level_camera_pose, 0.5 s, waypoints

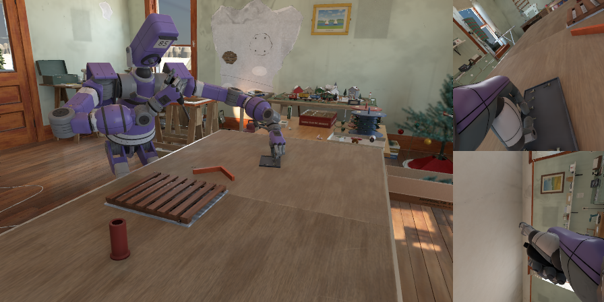R -184 82 1295, 43 -66 62, 70 -19 -69, 0, tips 67 95 79, 21 34 77, 5 30 65, -11 30 63. L 239 466 1409, 3 99 -13, -18 14 97, 0, tips 18 -36 106, 18 -58 108, 6 -44 74, -10 -40 66. Base. Camera 1237, 1 29 96, 100 -2 0
R454521574543434562570481431000t500500500i500500500m500500500r500500500 L560617602503599487482514597000t500500500i500500500m500500500r500500500 B500500500

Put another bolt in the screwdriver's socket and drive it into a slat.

R454520574543434562570481431000t497501500i500500496m500502497r500502499 L559620602502599487482514597000
